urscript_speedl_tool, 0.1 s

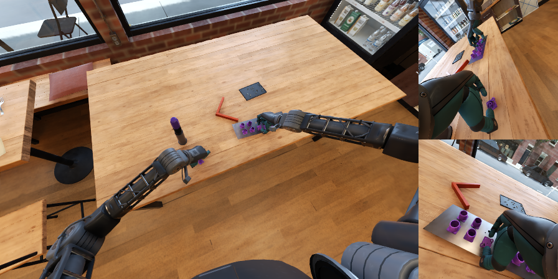R 276 683 377, -12 99 -9, -25 5 97, 14, tips 17 26 107, 17 66 108, 7 44 67, -10 42 60. L -44 690 195, 0 100 0, -76 0 -65, 19, tips 17 -23 106, 17 -70 107, 7 -44 74, -10 -40 66. Base. Head -15 66. Camera 702, 0 91 41, 100 0 0

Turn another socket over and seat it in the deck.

speedl(in_tool([-0.022, -0.002, -0.083, 0.00, 0.00, 0.00]), a=5) # right
rq_move(200) # right
set_thumb([0.000, 0.000, 0.000]) # right
set_index([0.000, 0.000, 0.000]) # right
set_middle([0.000, -0.005, 0.017]) # right
set_ring([0.000, -0.002, 0.017]) # right
speedl(in_tool([0.001, 0.004, 0.044, 0.00, 0.00, 0.00]), a=5) # left
rq_move(204) # left
set_thumb([0.000, 0.000, 0.000]) # left
set_index([0.000, 0.000, 0.000]) # left
set_middle([0.000, 0.000, 0.000]) # left
set_ring([0.000, 0.000, 0.000]) # left
set_base([0.000, 0.000, 0.00])
set_head([0.00, 0.00])
